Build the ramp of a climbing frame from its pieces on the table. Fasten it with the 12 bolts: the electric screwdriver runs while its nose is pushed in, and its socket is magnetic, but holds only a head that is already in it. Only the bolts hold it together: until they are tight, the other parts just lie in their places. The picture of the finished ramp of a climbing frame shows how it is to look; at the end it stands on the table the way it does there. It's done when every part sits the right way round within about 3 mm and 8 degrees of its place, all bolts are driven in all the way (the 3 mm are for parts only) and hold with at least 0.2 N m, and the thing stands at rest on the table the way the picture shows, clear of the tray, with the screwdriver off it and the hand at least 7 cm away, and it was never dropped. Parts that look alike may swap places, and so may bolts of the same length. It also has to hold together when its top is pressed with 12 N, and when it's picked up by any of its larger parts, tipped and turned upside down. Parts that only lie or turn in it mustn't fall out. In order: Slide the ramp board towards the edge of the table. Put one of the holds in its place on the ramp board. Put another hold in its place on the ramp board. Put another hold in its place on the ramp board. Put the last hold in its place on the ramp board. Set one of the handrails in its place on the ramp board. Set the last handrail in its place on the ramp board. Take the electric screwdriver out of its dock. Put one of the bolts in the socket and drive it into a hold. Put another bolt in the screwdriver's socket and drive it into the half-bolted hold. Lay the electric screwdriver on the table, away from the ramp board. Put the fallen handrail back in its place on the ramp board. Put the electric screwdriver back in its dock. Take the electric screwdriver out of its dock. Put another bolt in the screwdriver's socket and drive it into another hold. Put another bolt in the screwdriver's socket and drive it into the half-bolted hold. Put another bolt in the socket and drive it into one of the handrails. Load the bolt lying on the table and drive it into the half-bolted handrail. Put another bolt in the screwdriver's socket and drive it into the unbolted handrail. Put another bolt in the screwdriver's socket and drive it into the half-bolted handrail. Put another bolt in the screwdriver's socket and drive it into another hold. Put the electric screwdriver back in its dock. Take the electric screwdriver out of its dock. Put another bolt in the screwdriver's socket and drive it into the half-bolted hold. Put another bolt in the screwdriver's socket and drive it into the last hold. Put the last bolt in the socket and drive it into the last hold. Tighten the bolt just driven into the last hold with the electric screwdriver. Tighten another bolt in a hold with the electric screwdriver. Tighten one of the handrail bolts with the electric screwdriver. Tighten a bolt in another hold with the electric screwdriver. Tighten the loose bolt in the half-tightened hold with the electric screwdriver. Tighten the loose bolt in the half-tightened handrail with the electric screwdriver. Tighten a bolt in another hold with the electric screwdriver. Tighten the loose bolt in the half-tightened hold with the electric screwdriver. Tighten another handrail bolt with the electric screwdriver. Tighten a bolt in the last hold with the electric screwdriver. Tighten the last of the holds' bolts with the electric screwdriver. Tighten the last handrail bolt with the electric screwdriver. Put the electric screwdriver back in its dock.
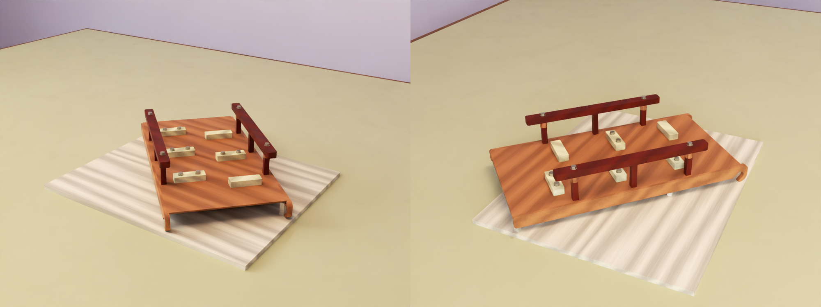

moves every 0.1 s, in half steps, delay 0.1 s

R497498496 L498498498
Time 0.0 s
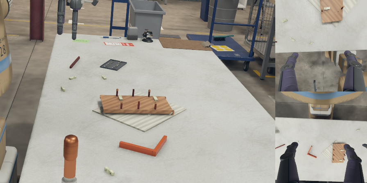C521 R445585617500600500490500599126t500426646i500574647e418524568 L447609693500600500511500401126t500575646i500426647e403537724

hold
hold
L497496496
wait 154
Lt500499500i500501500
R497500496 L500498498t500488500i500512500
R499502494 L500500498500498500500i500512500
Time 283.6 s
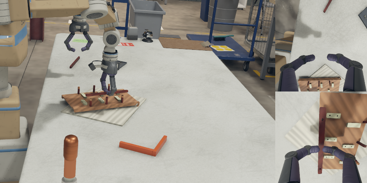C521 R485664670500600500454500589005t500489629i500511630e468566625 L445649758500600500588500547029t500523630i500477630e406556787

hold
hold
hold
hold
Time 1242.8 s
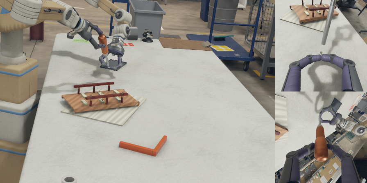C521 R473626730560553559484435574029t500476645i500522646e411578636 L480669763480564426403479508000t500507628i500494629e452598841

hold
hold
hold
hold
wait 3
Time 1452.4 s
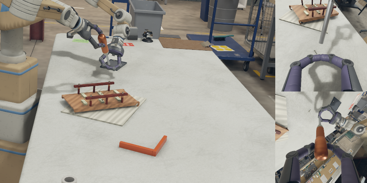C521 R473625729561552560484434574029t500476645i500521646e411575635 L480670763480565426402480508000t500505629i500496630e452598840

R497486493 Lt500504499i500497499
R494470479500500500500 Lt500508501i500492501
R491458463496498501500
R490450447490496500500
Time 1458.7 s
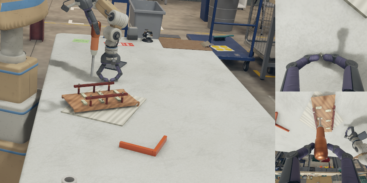C521 R469600672539590519465495594029t500476645i500521646e397532628 L483683756501600501403501474008t500513630i500488630e456591797

L497504505t500496499i500505498
Lt500495498i500507496
Lt500497499i500505498
Lt500496499i500507497
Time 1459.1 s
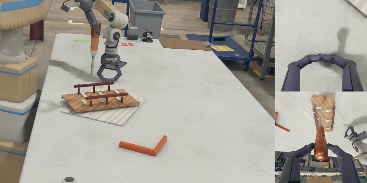C521 R469600672539590519465495594029t500476645i500521646e397532628 L483683756501600500403501475000t500508627i500493627e456591797

L497500505t500497500i500505499
L497502505t500496499i500506497
Lt500495498i500508496
L497504505t500494498i500509496
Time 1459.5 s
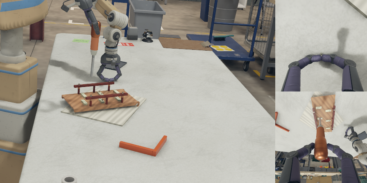C521 R469600672539590519465495594029t500476645i500521646e397532628 L483683756501600500403501475000t500508627i500494628e456591797

Li500509495
Li500510495
hold
L497502505
L497498505
L497492505t500494497
R497494507 L495488505
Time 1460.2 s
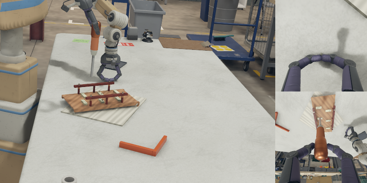C521 R469600672539590519465495594029t500476645i500521646e397532628 L483683756501600500403501475000t500508628i500494628e456591797

R496494513504502499500 L495486505
R494496523509504496500 L496486503i500510493
R497502537515506493500 L496480503500502500500
R499506551523508492500 L496470503500504502500
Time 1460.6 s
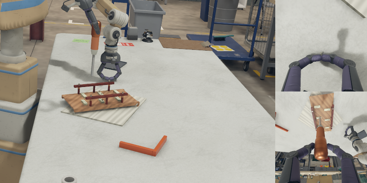C521 R469600674540589521466493594029t500476645i500521646e397533628 L483681756501600500403501474000t500508628i500494629e457591798

R501510559527508493500 L497462505498508500500
R500514563529510492500 L495460507496514501500
R499518567529510490500 L494468511488520500500e515488548
R497520570529510492500e509542494 L494478513477522498500
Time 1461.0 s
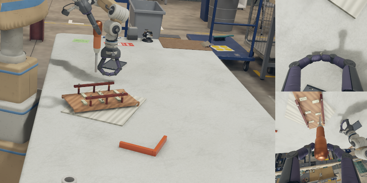C521 R470602685546582533471479593029t500476645i500521646e398539625 L482675757501600499402501480000t500508628i500494629e459589802

R497522568529510492500 L495486515467522500500
R497524570529510494500 L493488516462520503500
R497526572531510494500 L495490517456518506500
R496528574531510494500 L497492517455518509500
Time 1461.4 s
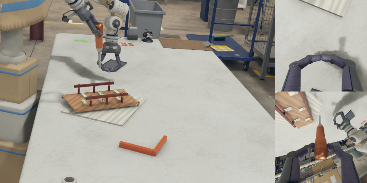C521 R470607698552573543476464590029t500476645i500521646e400548625 L482672758500599483400499493000t500508628i500494629e460590819

R496530574530510496500e525558514 L497494517455516511500
R499532571530508496500 L499494515456510513500
R502534567528508497500 L497496515456504516500e481512538
R503538560524506497500 L497496515457498518500
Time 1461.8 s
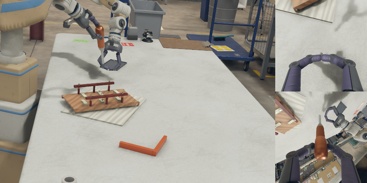C521 R470614714558560555481444581029t500476645i500521646e405560627 L481670761490587452401492507000t500507628i500494629e456594835

R502536553516504499500 L496496513461494518500
R502538544510502498500 L496496511466492515500t500494497
R504528534 L497496507478494510500
R502520522 L496498503489498506500
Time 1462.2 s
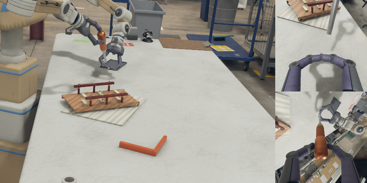C521 R472622726561553559484435574029t500476645i500521646e409572632 L480670763482569430402482508000t500507628i500494629e452597840

R500510512 L496498499494500503500
R497504505
R496500503502500500500
hold
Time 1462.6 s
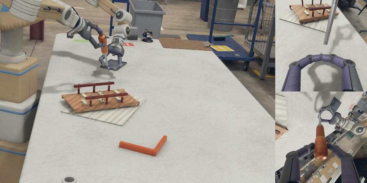C521 R473625729561552560483435574029t500476645i500521646e411575635 L480670763480565426403479508000t500507628i500494629e452598840

hold
hold
hold
hold
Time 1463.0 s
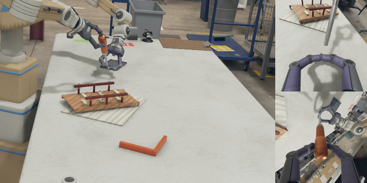C521 R473625729561552560484434574029t500476645i500521646e411576635 L480670763480565426402479508000t500507628i500494629e452598840

hold
hold
R498496498
hold
hold
hold
hold
hold
hold
hold
hold
hold
hold
hold
hold
hold
hold
hold
Li500511492
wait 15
Lt500495497
hold
hold
hold
R498494498
R497490494
R495480485500500500500
